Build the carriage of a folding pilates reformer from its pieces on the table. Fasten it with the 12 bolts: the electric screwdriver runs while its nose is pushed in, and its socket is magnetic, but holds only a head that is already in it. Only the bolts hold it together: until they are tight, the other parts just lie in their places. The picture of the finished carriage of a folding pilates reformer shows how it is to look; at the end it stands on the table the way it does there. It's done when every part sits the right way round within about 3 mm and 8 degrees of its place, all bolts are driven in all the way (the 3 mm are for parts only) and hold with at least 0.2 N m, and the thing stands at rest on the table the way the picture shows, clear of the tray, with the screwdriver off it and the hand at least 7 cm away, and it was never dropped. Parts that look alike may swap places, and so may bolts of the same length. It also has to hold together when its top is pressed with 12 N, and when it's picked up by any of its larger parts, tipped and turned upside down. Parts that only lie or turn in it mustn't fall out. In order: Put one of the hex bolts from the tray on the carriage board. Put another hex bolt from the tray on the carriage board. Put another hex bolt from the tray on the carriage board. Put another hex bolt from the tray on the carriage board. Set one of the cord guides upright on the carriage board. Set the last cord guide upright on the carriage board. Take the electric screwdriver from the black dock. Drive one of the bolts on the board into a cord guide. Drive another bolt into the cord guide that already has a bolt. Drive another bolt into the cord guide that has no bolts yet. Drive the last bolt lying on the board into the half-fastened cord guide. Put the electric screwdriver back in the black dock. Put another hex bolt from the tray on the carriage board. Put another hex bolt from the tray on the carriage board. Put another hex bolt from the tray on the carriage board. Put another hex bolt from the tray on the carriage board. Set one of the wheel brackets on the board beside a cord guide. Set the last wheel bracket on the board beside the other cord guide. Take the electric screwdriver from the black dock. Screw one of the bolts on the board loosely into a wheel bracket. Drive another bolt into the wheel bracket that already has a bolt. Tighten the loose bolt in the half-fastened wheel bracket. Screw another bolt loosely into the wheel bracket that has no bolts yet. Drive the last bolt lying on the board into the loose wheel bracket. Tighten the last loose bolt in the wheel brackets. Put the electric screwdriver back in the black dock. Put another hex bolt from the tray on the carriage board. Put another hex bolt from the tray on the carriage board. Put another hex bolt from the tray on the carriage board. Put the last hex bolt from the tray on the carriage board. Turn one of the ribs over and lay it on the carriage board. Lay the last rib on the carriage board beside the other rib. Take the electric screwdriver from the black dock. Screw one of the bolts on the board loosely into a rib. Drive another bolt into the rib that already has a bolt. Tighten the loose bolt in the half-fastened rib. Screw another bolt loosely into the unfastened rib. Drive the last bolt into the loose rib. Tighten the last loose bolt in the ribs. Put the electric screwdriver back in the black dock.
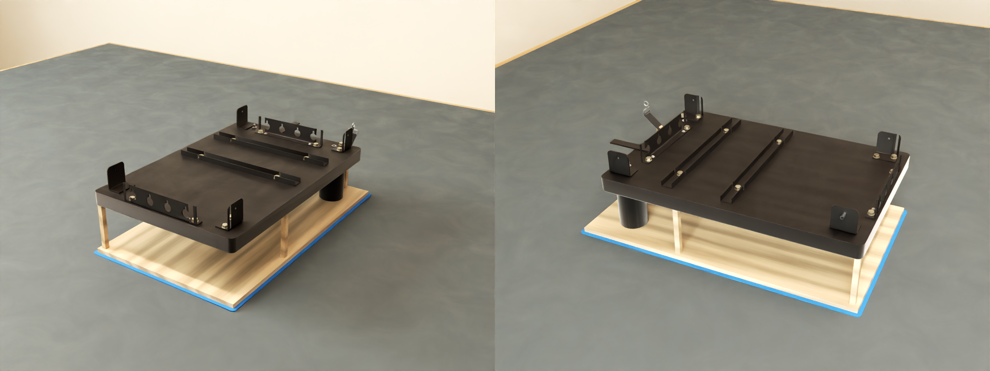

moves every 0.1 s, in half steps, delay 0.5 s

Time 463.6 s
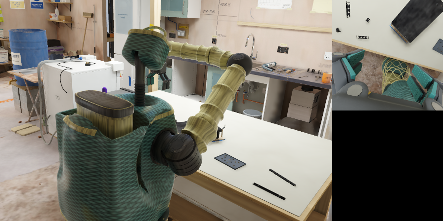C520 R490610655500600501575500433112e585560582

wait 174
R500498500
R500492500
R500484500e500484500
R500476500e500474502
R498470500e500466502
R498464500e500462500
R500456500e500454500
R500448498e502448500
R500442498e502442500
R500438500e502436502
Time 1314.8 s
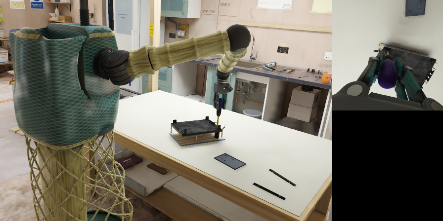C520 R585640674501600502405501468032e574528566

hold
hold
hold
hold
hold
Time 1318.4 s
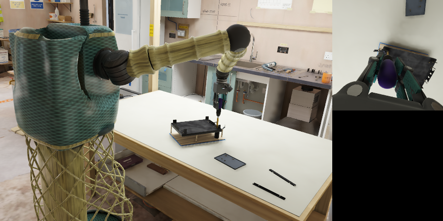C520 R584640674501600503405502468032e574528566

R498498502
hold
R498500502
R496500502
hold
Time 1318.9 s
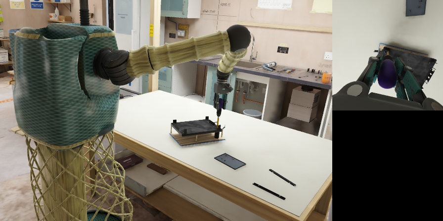C520 R585640674501600502405501468032e574528566

R498500500
hold
R498500498
hold
R498498500
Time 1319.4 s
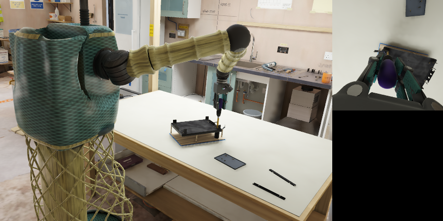C520 R585640674501600502405502468032e574528567

hold
hold
hold
hold
Re496492506
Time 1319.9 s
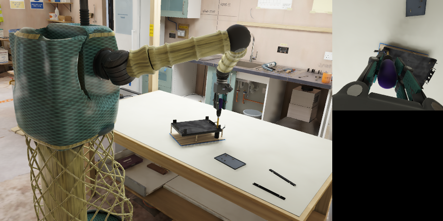C520 R585640674501600502405502468032e574528566

hold
hold
hold
R500504500
R498510500
R498512500
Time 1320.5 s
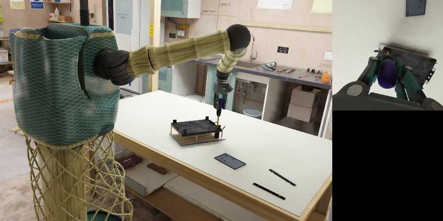C520 R585640674501600502405502468032e574527567

R498512500
hold
hold
hold
hold
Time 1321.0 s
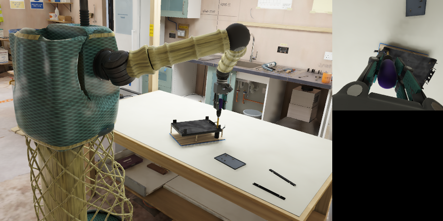C520 R585641674501600502405502468032e574527568

R500508500
hold
hold
R498510500
hold
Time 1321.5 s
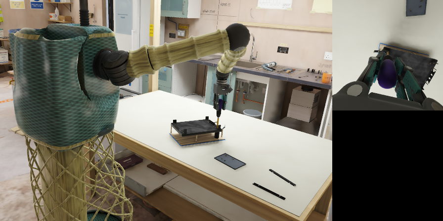C520 R585642674501600502405502468032e574527568

hold
R500508500
hold
hold
R498508500
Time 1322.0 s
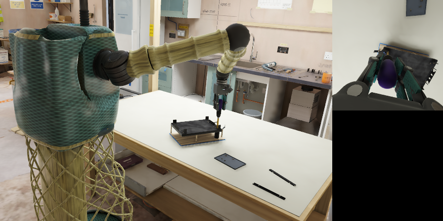C520 R585642674501600502405502468032e574527568

hold
R500510500
hold
hold
R498508500
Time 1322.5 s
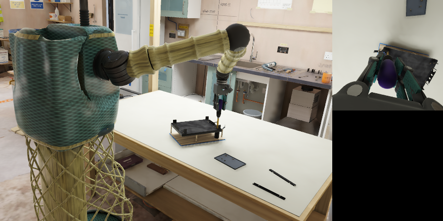C520 R585642674501600502405502468032e574527568

hold
hold
R500508500
hold
R498510500
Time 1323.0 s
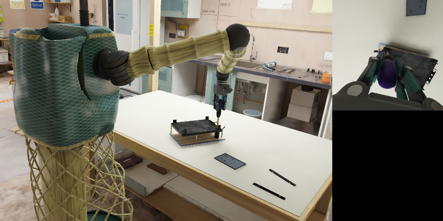C520 R585642674501600502405502468032e574527568

hold
hold
R500508500
hold
hold
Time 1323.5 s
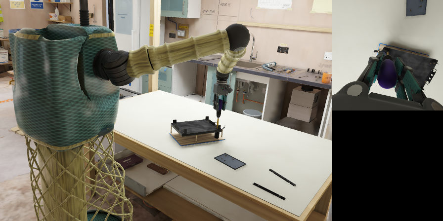C520 R585642674501600502405501467032e574527568

hold
hold
hold
Re500498504
hold
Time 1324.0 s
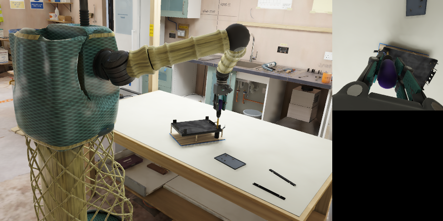C520 R585642674501600502405501468032e574527568

hold
hold
hold
hold
hold
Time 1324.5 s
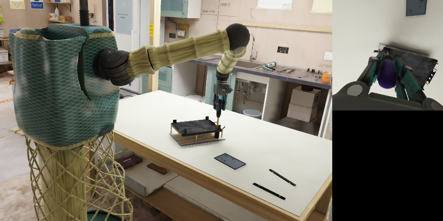C520 R585642674501600502405501468032e574527569

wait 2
R500506500
R500502500
R498496500
R498488500
R500482502
R504472502
R510468504
R514474506
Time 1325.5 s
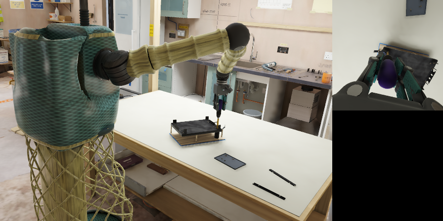C520 R585642674501600502405501468032e574526568

R514484506
R510490502
R504494500
hold
hold
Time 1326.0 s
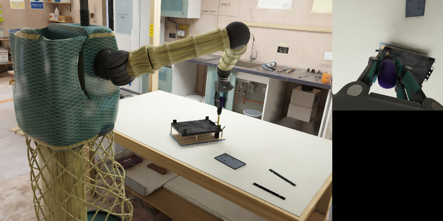C520 R586636675500600502405501468032e573525567

hold
hold
hold
hold
hold
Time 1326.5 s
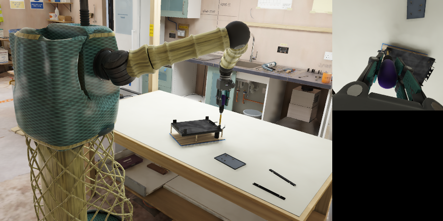C520 R589635675500600502405501468032e573524567

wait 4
R498500502
R498504504
R498508506
R498516508
R498520506
R498514504500502500500
R498508504
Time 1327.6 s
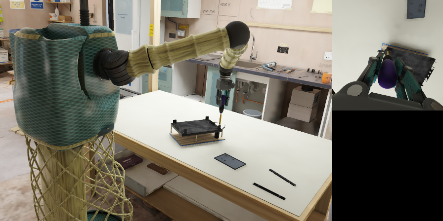C520 R589635675501600502405501468032e573525568

R498504502
hold
R498498500
R498498500
hold
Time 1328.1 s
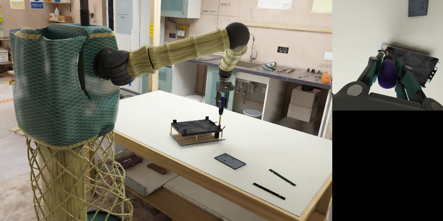C520 R589639677500600502405501469032e574526570

hold
hold
hold
hold
hold
